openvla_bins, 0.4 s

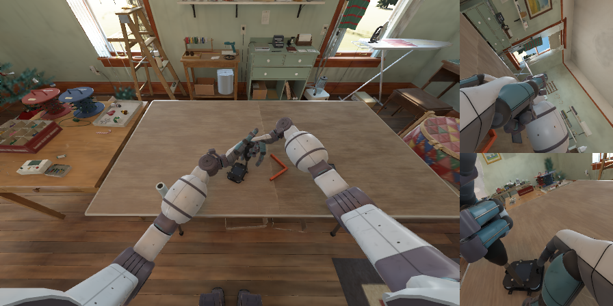R 110 40 835, -32 94 8, -84 -32 43, 46, tips 22 12 152, 21 103 153, 9 54 93. L 149 -4 671, 93 16 -34, -35 70 -62, 0, tips 87 -116 98, 31 -47 92, 7 -43 84. Base. Head 0 50. Camera 1491, 0 -64 -77

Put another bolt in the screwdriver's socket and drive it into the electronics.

128 128 128 128 128 128 98 128 128 128 128 128 128 128 128 128 126 130 133 128 128 128 0 128 128 128 128 128 128 128 128 128 128 128 128 128 128
